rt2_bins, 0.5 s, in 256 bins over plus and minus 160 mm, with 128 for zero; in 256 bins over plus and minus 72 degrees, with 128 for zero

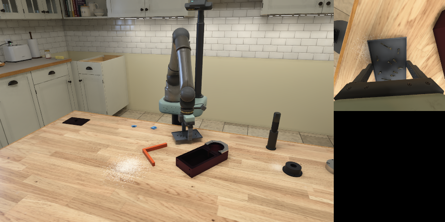R 491 217 36, 0 0 -100, 84 55 0, 96. Base. Camera 1517 486 608, -87 -32 -38, -34 94 -2

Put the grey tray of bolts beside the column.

0 127 133 117 128 128 128 56 128 128 128
